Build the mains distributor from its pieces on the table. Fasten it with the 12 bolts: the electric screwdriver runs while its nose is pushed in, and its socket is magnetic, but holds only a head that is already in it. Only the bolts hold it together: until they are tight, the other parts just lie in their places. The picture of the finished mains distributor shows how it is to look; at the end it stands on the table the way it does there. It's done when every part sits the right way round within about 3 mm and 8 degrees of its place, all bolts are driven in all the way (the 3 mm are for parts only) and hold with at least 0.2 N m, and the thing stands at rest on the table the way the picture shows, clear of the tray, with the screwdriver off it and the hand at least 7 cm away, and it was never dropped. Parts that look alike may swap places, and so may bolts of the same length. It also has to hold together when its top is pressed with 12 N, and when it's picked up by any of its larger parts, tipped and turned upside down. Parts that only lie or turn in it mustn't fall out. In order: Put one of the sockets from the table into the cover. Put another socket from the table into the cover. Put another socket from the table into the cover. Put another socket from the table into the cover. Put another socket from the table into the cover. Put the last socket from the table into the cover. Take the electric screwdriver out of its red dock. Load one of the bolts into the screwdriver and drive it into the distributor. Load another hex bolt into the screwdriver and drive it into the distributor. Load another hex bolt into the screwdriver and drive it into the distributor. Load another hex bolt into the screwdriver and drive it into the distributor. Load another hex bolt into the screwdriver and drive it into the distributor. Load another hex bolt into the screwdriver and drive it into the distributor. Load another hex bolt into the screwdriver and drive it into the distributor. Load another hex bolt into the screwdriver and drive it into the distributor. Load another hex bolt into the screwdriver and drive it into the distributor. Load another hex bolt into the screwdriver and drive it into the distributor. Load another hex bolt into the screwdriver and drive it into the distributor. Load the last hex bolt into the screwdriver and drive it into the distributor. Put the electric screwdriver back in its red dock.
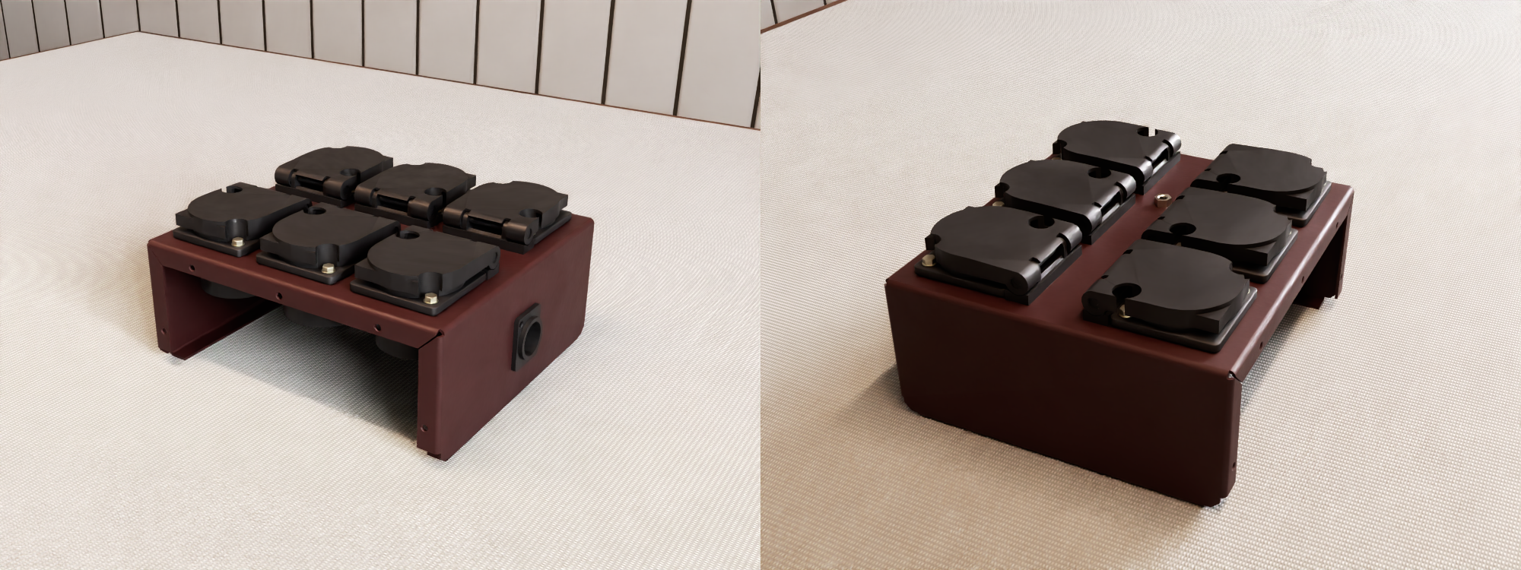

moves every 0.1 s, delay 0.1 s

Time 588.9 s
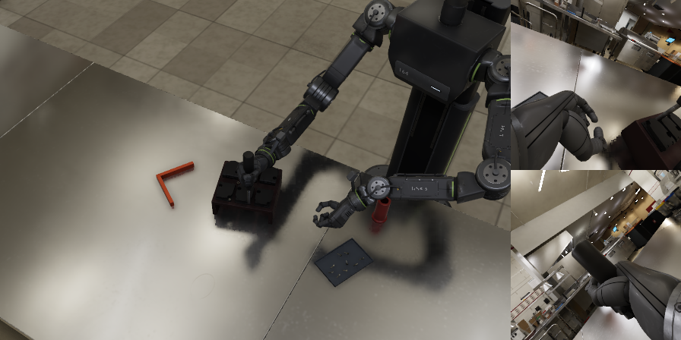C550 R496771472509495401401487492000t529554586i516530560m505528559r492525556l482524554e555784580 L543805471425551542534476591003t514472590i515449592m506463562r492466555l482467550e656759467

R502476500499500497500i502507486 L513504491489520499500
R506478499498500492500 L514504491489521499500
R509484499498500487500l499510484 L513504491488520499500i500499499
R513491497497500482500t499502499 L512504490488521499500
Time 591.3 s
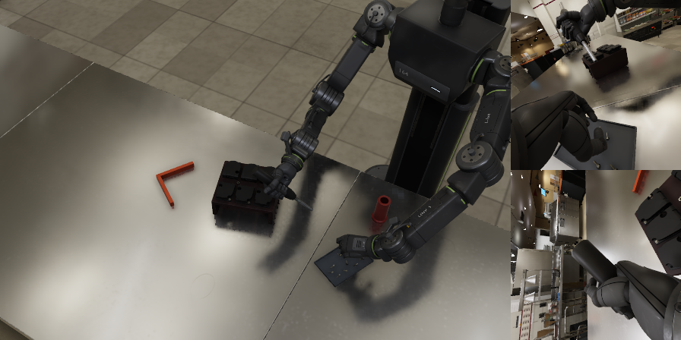C550 R512774465495476403425564488000t530553587i517530560m505528559r493525556l482524555e560787578 L568818451502594533597507476005t514473590i515448592m506463562r492466555l482467550e642744468

Rt498504498 L513504493488521498500
L512505494488521499500
Rt498504497 L512506494488520499500
L511508495489519499500
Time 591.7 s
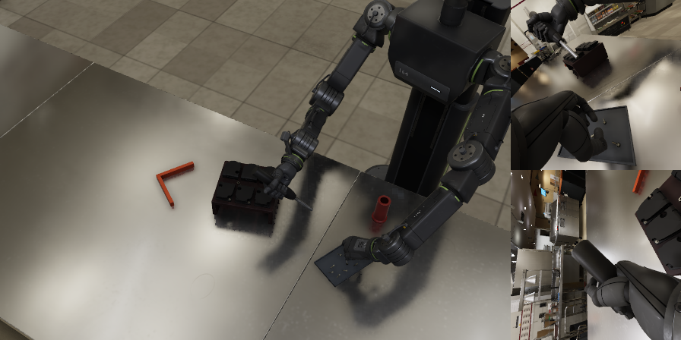C550 R512774465495476403425564488000t530553586i517530560m505528559r493525556l482524555e560787578 L572820448509598518588500453005t514473590i515448592m506463562r492466555l482467550e638746470

L510510496490516499500
Rt498504498 L507513499493511499500
L505513501e483524520
Rt498505498 L503509502
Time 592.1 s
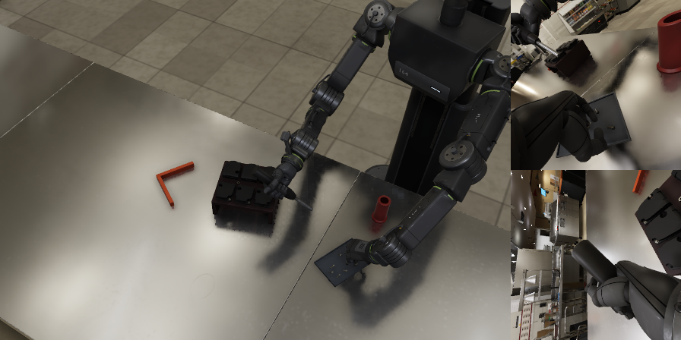C550 R512774465495476403425564488000t529554586i516530560m505528559r493525556l482524555e560787578 L575824445513599506579494439005t514473590i515448592m506463562r492466555l482467550e635749473

hold
Ri501508487l499510483
hold
Rt497505496
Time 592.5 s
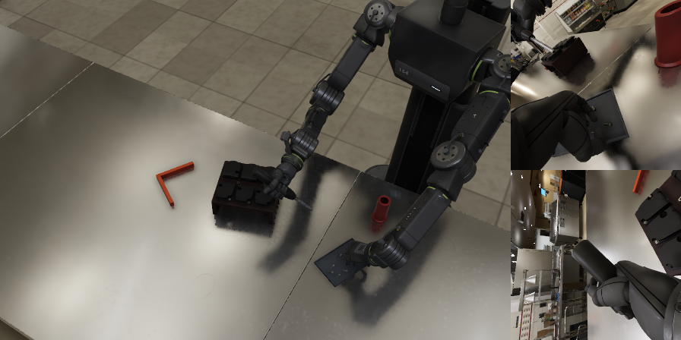C550 R512774465495476403425564488000t529554586i516530560m505528559r493525556l482524554e560786578 L575826445513599506578493438005t514473590i515448592m506463562r492466555l482467550e631754478

hold
hold
Rt498505497
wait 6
R501498501500501499500
Le500501500
hold
R501499501501500500500m499509489
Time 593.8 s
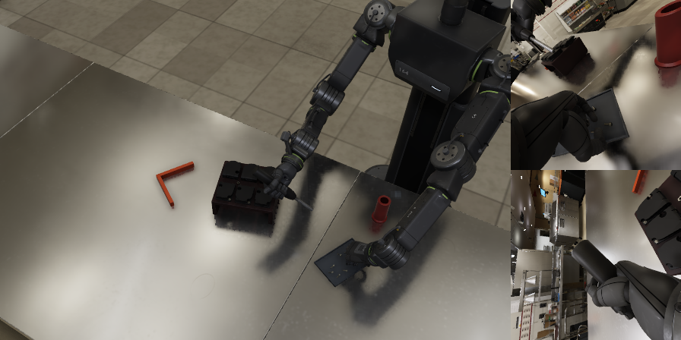C550 R512773465494475403425565488000t529555585i516530560m505528559r493525556l482524554e560786578 L575826445513599506578493438005t514473590i515448592m506463562r492466555l482467550e631755478

Rt499506497l500510483
hold
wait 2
Rt498506496m500509489 L504499504500501500500
L506501507500503500500
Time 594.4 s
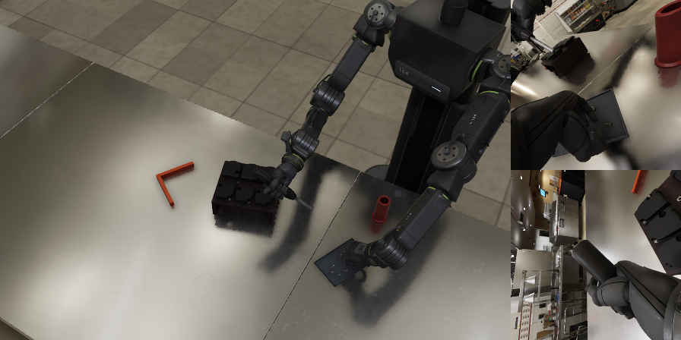C550 R512774465494476403425565488000t529555586i516530560m504528559r492525556l482524554e560786577 L575826445513599506578493438005t514473590i515448592m506463562r492466555l482467550e631754478

L508503508500504501500
L509504508500504501500
Ri502507487l499510483 L507505506500503501500
L505506505500502500500
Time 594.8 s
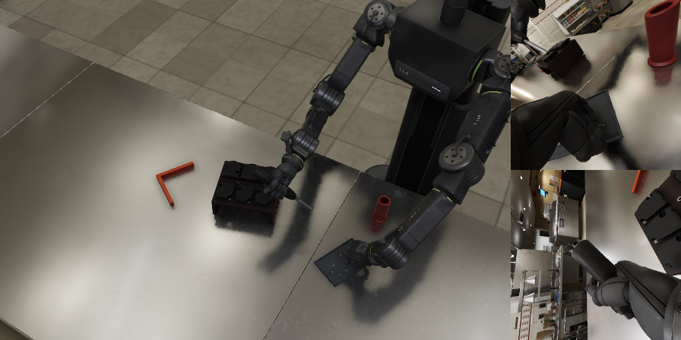C550 R512774465494476403425565488000t529555586i516530560m504528559r492525556l482524554e560786578 L577827447513599505576494435005t514473590i515448592m506463562r492466555l482467550e635752474

L503506504
Rt498504497 L502504504
Rt499501499m500509489 L501502503
L502501503
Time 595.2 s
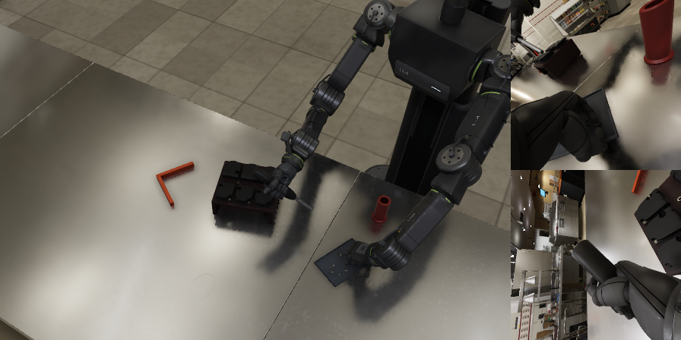C550 R512774465494476403425565488000t530554586i517530560m504528559r492525556l482524554e560786578 L577830447513599505575494434005t514473590i515448592m506463562r492466555l482467550e634754476

Rt499501500 L502501503i499499500
hold
hold
Lt500501501
Li499498501
Li499498502
Ri501508487
Li499497502
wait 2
Rt499503498 L503500502t500500501i499499502
Lt500496500i500504501
Rt498503498
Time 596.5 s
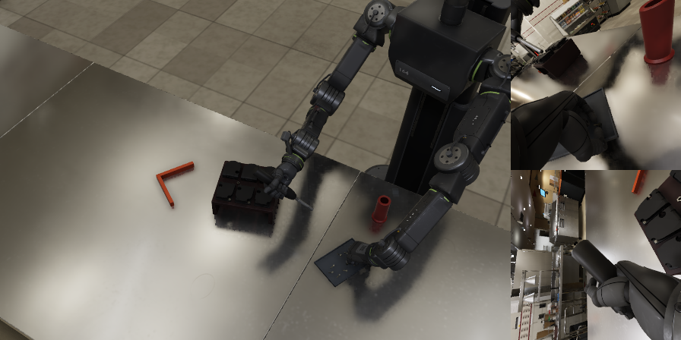C550 R512774465494476403425565488000t530553587i517530560m505528559r492525556l482524554e560786577 L577830447513599505575494434004t515473590i515449591m506463562r492466555l482467550e633755477

Rt498504498r499512487 Lt500496500i501505500
Lt500497500i500504500
Rt498504498 Lt500497500i500504500
Rt498504497 Lt500497500i500504500
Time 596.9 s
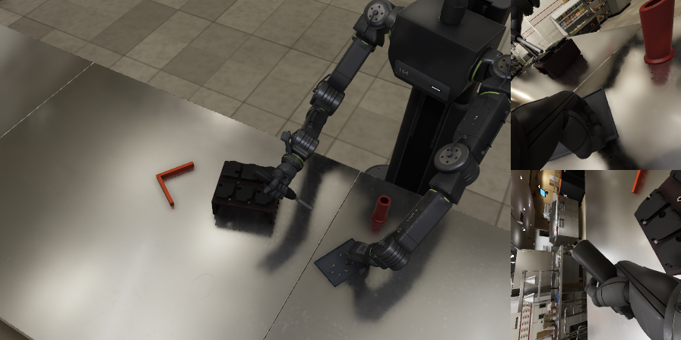C550 R512774465494476403425565488000t530554586i517530560m505528559r493525556l482524554e560786577 L577830447513599505575494434000t515469590i516454591m506463562r492466555l482467550e633755477

Lt500499500i500499501
Lt500499499i500501499
Rt498504498 Lt501497498i501503498m500500498r500500498l500500498
Lt501495497i501505497m500500497l501500498
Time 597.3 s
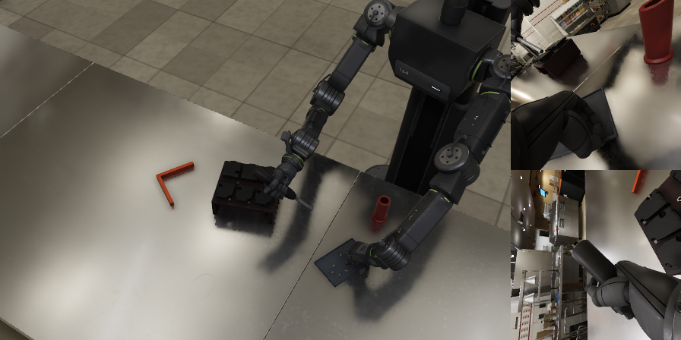C550 R512774465494476403425565488000t529554585i517530560m505528559r493525556l482524554e560786577 L577830447513599505575494434000t515467590i516455591m506463562r492466555l482467550e633755477

Rt498505498i501508487 Lt501496498r500500497
L502499503i500504498m500500497l501499498
Rt497505497 L502498503t500497499i500503499r500500498l500500498
L502496503t500498499m500500497r500500498l500500498
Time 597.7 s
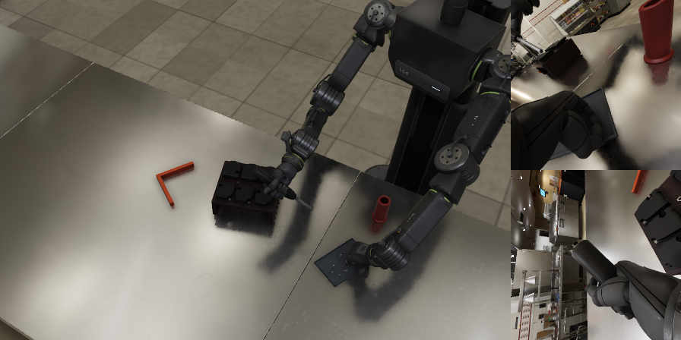C550 R512774465494476403425565488000t529554586i516530560m505528559r493525556l482524554e560786577 L577830447513599505575494434000t515467590i516456590m506463559r492466553l483467547e634755477

L502495502i500502499r500500498l500500498
L502493502m500500498r500500498
L502491502t500499499r499499499l500499499
Rt498505497 L501492503i500502499l500499500
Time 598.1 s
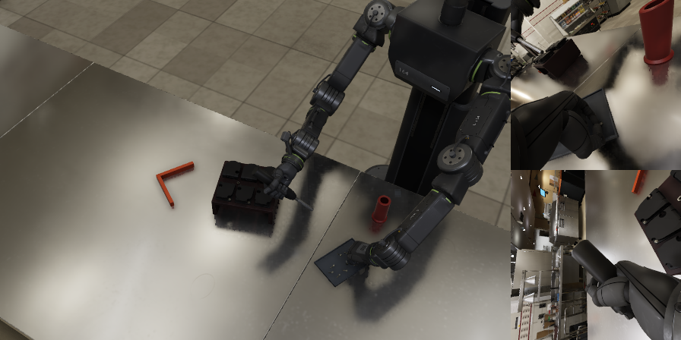C550 R512774465494476403425565488000t529554586i516530560m505528559r493525556l482524554e560786577 L577829447513599505575494434000t515467590i516456591m506463556r492466550l482467545e635754475

Lt500499500
Lm500500501
L502498502l500500501
hold
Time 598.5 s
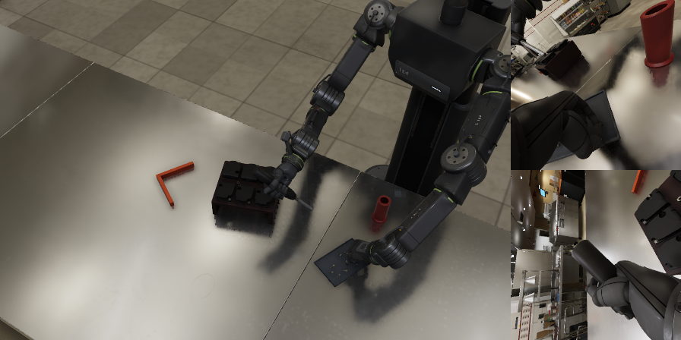C550 R512774465494476403425565488000t529554586i516530560m505528559r493525556l482524554e560786578 L577828447513599505575494434000t515467590i516456591m506463556r491465550l482466545e636752474

Lr500500501
hold
Rt498506496
hold
Rr498512487 Lm500500501
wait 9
Rt499506496
hold
hold
Ri502507487
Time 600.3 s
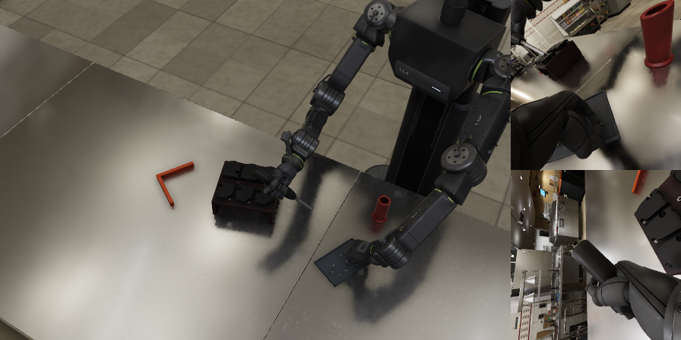C550 R512774465494476403425565488000t530555586i517530560m505528559r492525556l482524554e560786578 L577827447513599505575494434000t515467590i516456591m506463557r491465551l482466546e636752474

hold
hold
Rt498504498
Rt499501500
Rt499500500
hold
hold
hold
hold
Rr499512487
Ri501508487
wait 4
Rt498503499
hold
Ri501508487 L501494503500499500500
Rt499502499 L501488504501498500500
L500484505503494500500
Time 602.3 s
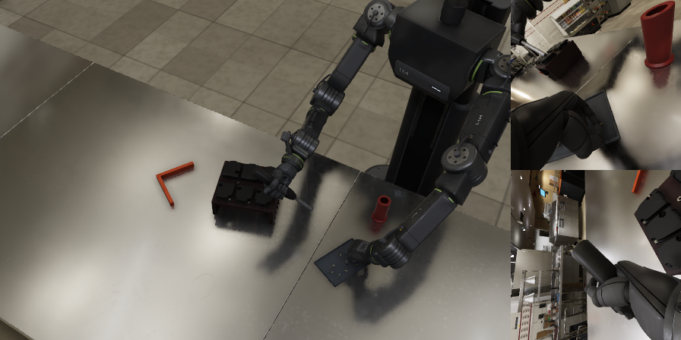C550 R512774465494476403425565488000t530553587i517530560m505528559r493525556l482524554e560786578 L577827447513599505575494435000t515467590i516456591m506463557r491465551l482466546e636752473

L498486506506489501500e507489492
Rt499503498 L496491507509483501500
L495494508510480501500
L494495509511479501500
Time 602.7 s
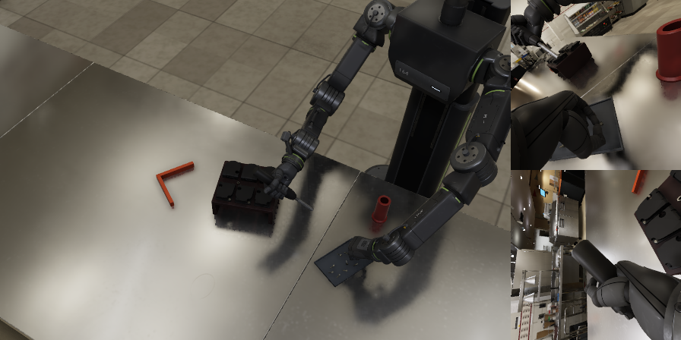C550 R512774465494476403425565488000t530553586i517530560m505528559r493525556l482524554e560787578 L576823449511598514583498445000t515467590i516456591m506463557r491465551l482466546e640747470

Rt498504498 L493496509511478502500
L493496509511478502500
L494497509511478502500
L494497509512478501500
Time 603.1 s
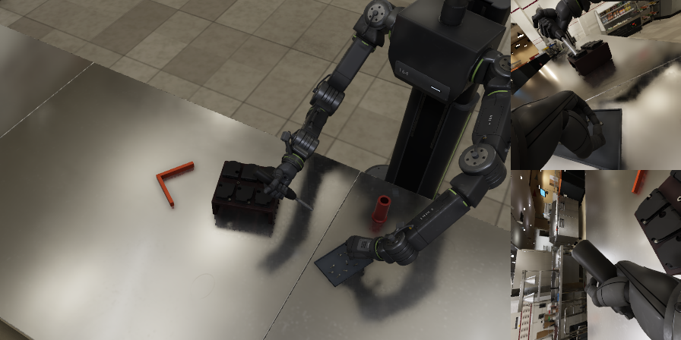C550 R512774465494476403425565488000t530554586i517530560m505528559r493525556l482524554e560787578 L573822452504596528594505468000t515467590i516456591m506463557r491465551l482466546e645746467

Rt498504497m501509489 L494497509512478501500
Rt498505497 L494496509511478502500
Rm500509489 L494496509511478502500
L494496509511478502500
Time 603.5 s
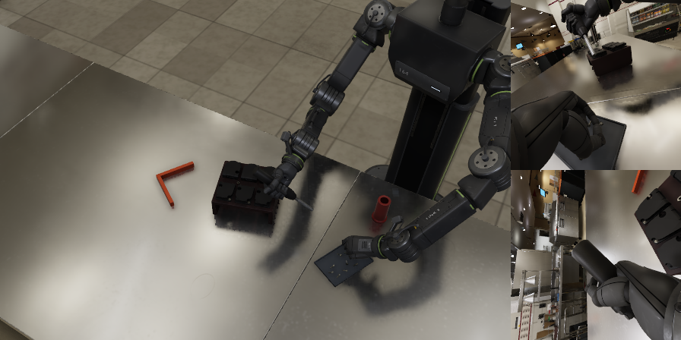C550 R512774465494476403425565488000t529554586i517530560m505528559r493525556l482524554e560787577 L570821455495591540599509493000t515467590i516456591m506463557r491465551l482466546e650745465

L493497510511479501500
Ri501508487 L493497510511479501500
Rt497505497 L493497510511479501500
Rl500511483 L494496509511478502500
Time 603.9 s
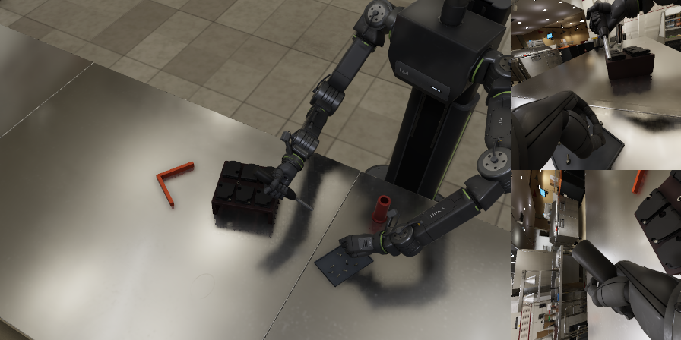C550 R512774465494476403425565488000t529554586i516530560m505528559r493525556l482524554e560787577 L567820458482585549598509519000t515467590i516456591m506463557r491465551l482466546e654745464

L494496510511478502500
Rr498512487 L494496509511478502500
L493496510512478501500
Rl499510483 L493497510512478501500
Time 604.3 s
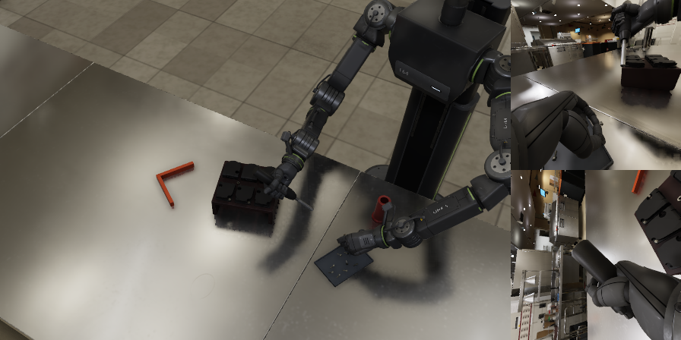C550 R512774465494476403425565488000t529554586i516530560m505528559r493525556l483524554e560787577 L565819461468578553589507544000t515467590i516456591m506463557r491465551l482466546e659745463

Rt498506497 L494497511511478501500
L494497511511478501500
L494497510511478502500
Rt498506496 L494498510511478502500
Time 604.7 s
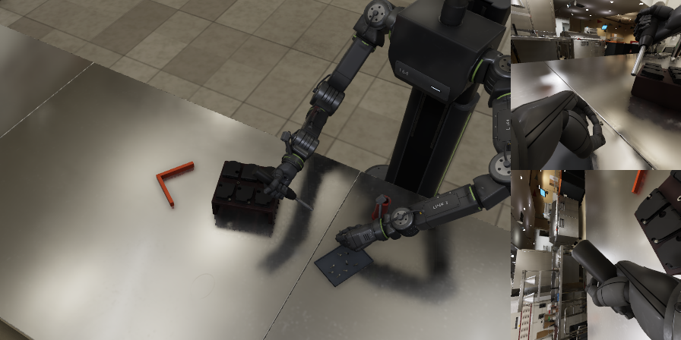C550 R512774465494476403425565488000t529554586i516530560m505528559r492525556l482524554e560787577 L562818464453571553575500566000t515467590i516456591m506463557r491465551l482466546e662747462

Rm499509489 L494498511511479502500i500502499
L494497512511479501500t499499500
L494496512511478501500
L494496511511479501500
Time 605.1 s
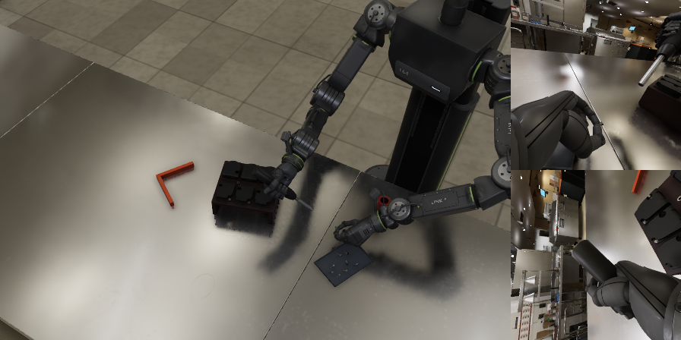C550 R512774465494476403425565488000t529555586i516530560m504528559r492525556l482524554e560787577 L559817467440563549557491582000t514467590i516457591m506463557r491465551l482466546e665752463

L494497511510480502500
Rt498506495m500509489 L494497509508483502500
L496498507506487501500t501498499e499517507
L497498505504492501500i500501500
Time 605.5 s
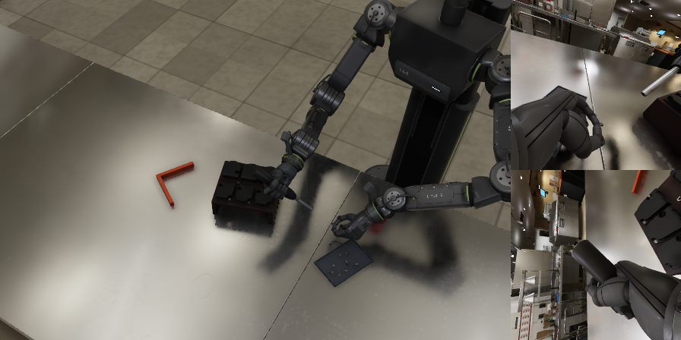C550 R512774465494476403425565488000t529555585i516530560m504528559r492525556l482524554e560787577 L557816470429557541537482591000t514467590i516457590m506463557r491465551l482466546e665758465

Rt499506496 L499499503t501498499i500501500
Rl499510483
hold
Rt498505497
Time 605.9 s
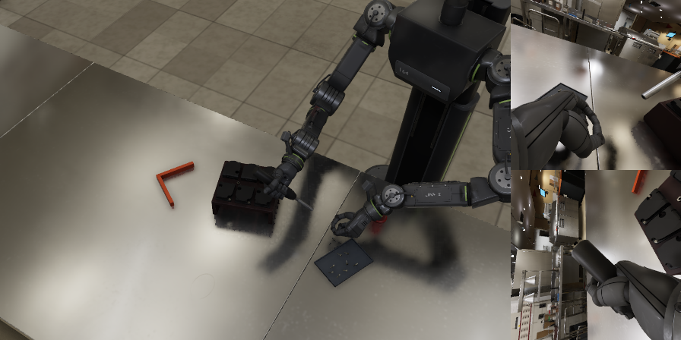C550 R512774465494476403425565488000t529555585i516530560m504528559r492525556l482524554e560786577 L556816470427556539533480592000t515466590i516457591m506463557r491465551l482466546e666761466

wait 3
Ri502507487r499512487
Rt498505498
hold
Rt499502499m500509489
Rt499501499
Rt499501499
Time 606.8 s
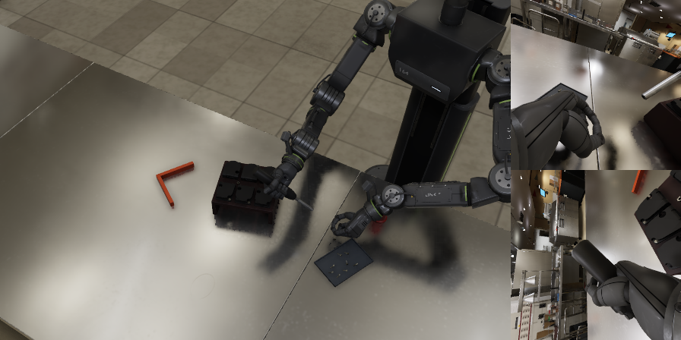C550 R512774465494476403425565488000t530554586i517530560m505528559r493525556l482524554e560786577 L556816470427556539533480592000t515466590i516457591m506463557r491465551l482466546e666761466

hold
hold
hold
hold
hold
Ri501508487
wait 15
Ri500508487
Rr498512487
hold
Ri501508487
hold
Rt499503498
hold
Rt499504498
hold
Rt498504498
hold
Rt498504498
hold
Rt498505497
Ri502508487
hold
Rr499512487
Rt499502499
Rt500501499
hold
hold
hold
hold
hold
Ri501508487
hold
hold
hold
Rt498502499
Rt498503499
hold
hold
Rt499502499
hold
hold
hold
hold
hold
hold
Ri501508487
hold
hold
hold
Rt499503498r498512487
Rt498503498
Rt498504498
hold
Rt498504498
hold
hold
Rt498505497
hold
hold
Rt498505497
hold
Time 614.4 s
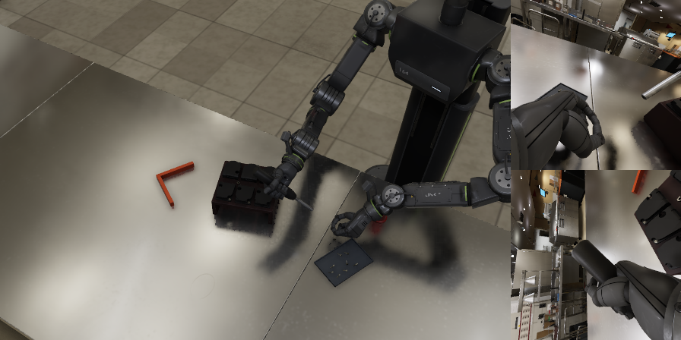C550 R512774465494476403425565488000t529555585i516530560m505528559r493525556l482524554e560786577 L556816470427556539533480592000t515466590i516457591m506463557r491465551l482466546e666761466

Rl500511483
Rr499512487
Rt498506496
hold
hold
Rl499510483
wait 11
Rt498506496l499510483
hold
hold
hold
hold
hold
Rr498512487
hold
hold
hold
hold
hold
Rt497506497
hold
hold
hold
hold
Rt498507495
hold
Rr499512487
hold
Rt499506495
hold
hold
Ri502508487
hold
Rt498505497
Rt498503499
Rt499501500
Rt499500500
Rt499501500
hold
hold
hold
hold
hold
hold
Ri501508487
hold
hold
hold
Rr498512487
hold
Rt498503498
hold
hold
Rt499502499
hold
hold
hold
Ri501508487
hold
hold
Rr499512487
hold
Rt499503499
hold
Rt498504498
hold
hold
Rt498504497
hold
Rt498505497
hold
hold
hold
hold
Rt498505497
hold
hold
hold
hold
R501497501
R500490502t498506497e494496500
